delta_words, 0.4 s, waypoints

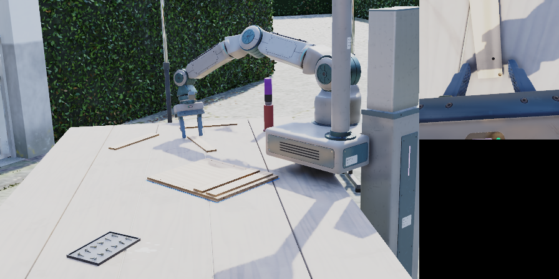R -93 560 2262, 9 96 -26, -94 0 -33, 58. Base. Camera 574, -1 25 97, 100 4 0

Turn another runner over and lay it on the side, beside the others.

R right 1 close 31 B500500500
